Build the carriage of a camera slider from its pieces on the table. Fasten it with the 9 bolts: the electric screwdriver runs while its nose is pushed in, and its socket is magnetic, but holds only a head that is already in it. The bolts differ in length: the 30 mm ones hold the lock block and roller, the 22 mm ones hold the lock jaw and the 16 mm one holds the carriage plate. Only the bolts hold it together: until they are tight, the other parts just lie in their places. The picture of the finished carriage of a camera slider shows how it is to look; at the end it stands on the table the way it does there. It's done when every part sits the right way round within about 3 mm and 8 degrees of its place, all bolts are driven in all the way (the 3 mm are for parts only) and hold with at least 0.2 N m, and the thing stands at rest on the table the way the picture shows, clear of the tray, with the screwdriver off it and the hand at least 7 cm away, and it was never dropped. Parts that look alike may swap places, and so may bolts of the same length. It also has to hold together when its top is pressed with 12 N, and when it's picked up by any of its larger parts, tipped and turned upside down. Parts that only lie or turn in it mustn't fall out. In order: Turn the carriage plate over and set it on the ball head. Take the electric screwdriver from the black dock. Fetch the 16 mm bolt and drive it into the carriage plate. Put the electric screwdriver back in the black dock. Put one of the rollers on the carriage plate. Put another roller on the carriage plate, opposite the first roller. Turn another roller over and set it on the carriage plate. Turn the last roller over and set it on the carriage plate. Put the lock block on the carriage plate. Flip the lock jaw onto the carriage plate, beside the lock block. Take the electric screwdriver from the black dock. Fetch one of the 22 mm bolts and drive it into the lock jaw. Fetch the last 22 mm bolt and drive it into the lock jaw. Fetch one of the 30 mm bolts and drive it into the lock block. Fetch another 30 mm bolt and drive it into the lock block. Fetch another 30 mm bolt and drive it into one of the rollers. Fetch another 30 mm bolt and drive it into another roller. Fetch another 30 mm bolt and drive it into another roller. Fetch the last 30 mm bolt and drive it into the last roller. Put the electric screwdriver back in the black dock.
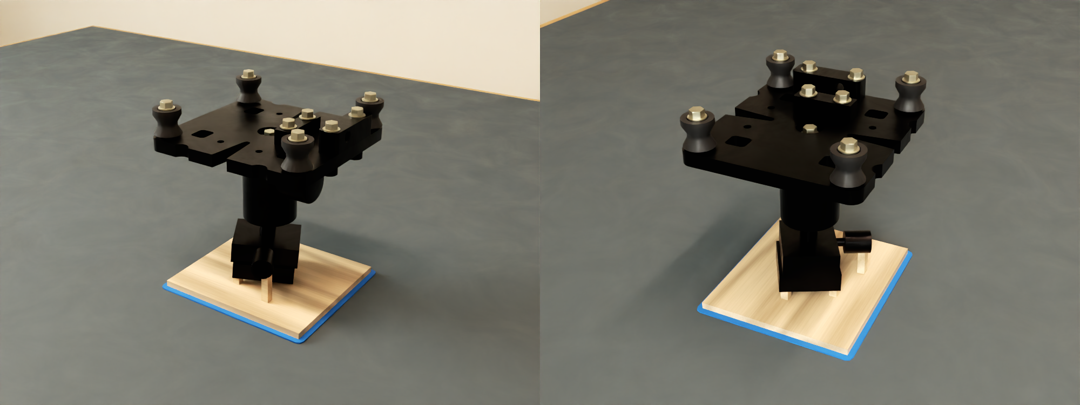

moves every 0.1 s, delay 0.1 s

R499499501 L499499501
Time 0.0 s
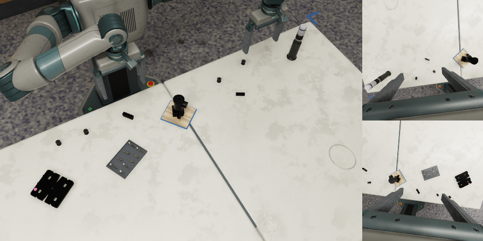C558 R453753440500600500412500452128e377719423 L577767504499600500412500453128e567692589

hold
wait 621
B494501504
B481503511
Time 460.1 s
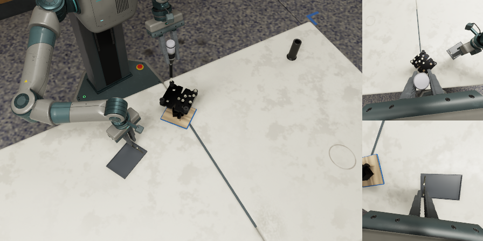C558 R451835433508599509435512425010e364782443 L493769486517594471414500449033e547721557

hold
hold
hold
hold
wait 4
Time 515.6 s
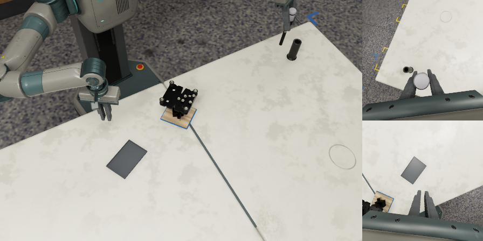C558 R432794437500600500400500510012e350748442 L619779544527594480442500419033e572744633

L553502532500495499500
L544504526500496499500
L528509517500497499500
L512510508
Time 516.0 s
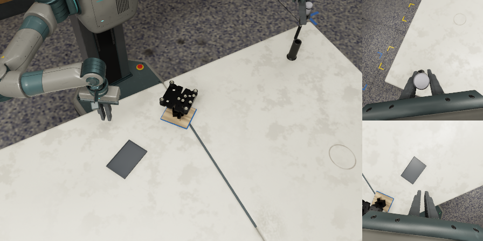C558 R432794437500600500400500510012e350748442 L637781555528594482447499415033e572746634

Le500500500
hold
hold
hold
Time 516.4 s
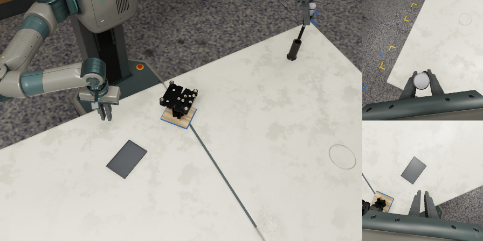C558 R432794437500600500400500510012e350748442 L638783555529594482447500415033e572746635

hold
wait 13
L499500500
L499504500
L498512500
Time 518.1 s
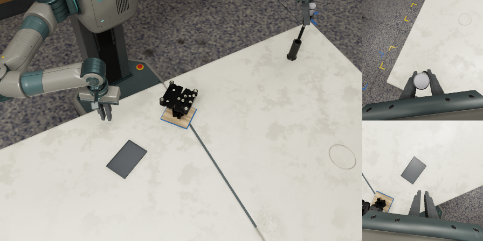C558 R432794437500600500400500510012e350748442 L638784555529594482447500415033e572746635

L498523501500500499500
L498533500
L498540500
L499542500
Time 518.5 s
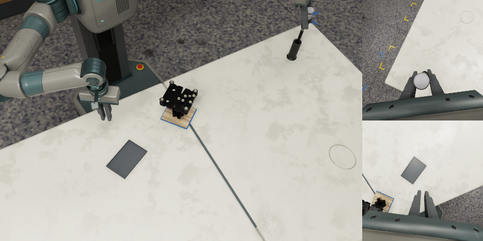C558 R432794437500600500400500510012e350748442 L638795555529594482447501415033e572750637

L498543501
L497538500
L497530500
L497520500
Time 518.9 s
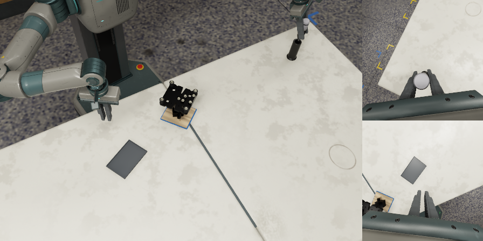C558 R432794437500600500400500510012e350748442 L638809555529594482447501415033e572755639

L498513500
L497508501
hold
hold
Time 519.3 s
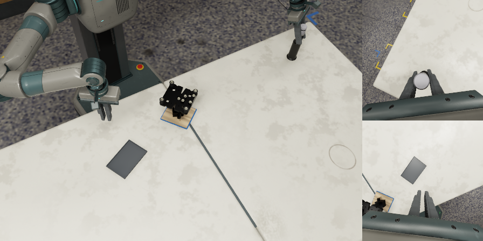C558 R432794437500600500400500510012e350748442 L638813555530594482447501415033e572756640

hold
hold
hold
L498500499
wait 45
L498501499499500500527
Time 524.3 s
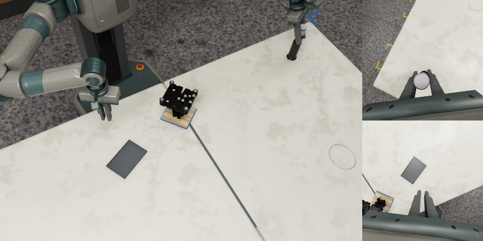C558 R432794437500600500400500510012e350748442 L638813555530594482447501415033e572756639

hold
hold
hold
L498497501
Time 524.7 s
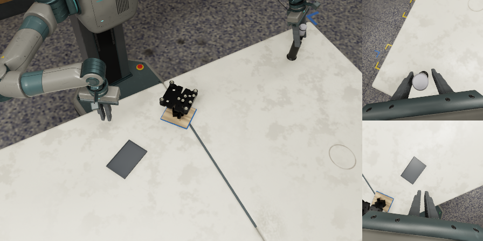C558 R432794437500600500400500510012e350748442 L638813555530594482447500415060e572757640

L495494503
L491490506
L485485510
L479480513
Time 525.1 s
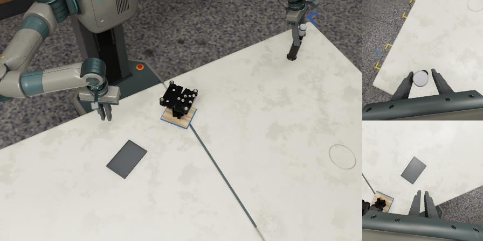C558 R432794437500600500400500510012e350748442 L635810557530594482447500415060e572756642

L476476515
L475475516
L474473517501500501500
L472473516
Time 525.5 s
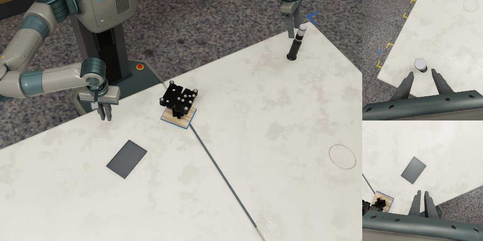C558 R432794437500600500400500510012e350748442 L628803561530594482447500415060e570755650

L475476515
L481482511
L489489507
hold
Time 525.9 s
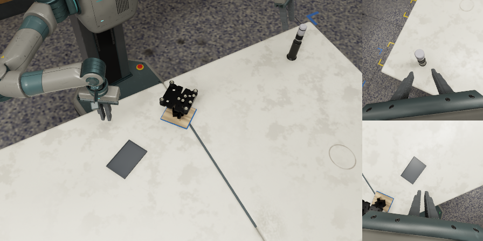C558 R432794437500600500400500510012e350748442 L621796566530594482447501415060e568754654

hold
hold
hold
hold
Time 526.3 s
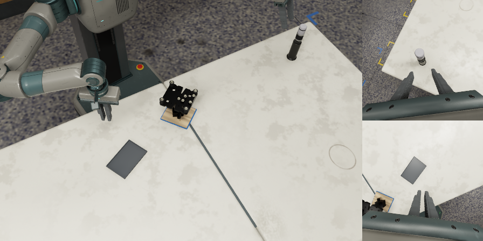C558 R432794437500600500400500510012e350748442 L620796566529594482447500415060e568753654

hold
hold
hold
hold
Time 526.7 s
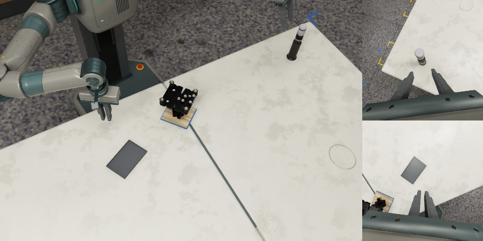C558 R432794437500600500400500510012e350748442 L620796566529594482447500415060e568753654

done
